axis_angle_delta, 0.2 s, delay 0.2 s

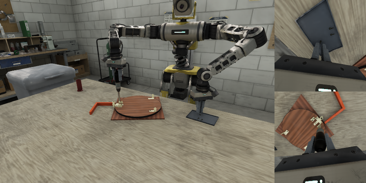R 509 -258 188, 0 0 -100, 0 -100 0, 31. L 409 221 29, 0 -1 -100, 65 -76 1, 9. Base. Camera 1280 329 481, -80 -47 -37, -49 87 -4

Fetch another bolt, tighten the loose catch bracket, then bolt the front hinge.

right position: 0.0 0.0 -0.6; rotation: -0.80 -0.60 0.01 0.4; gripper: 2.1
left position: -0.1 0.0 -1.4; rotation: 0.28 -0.75 -0.60 0.1; gripper: 0.9
base: 0.0 0.0 0.0
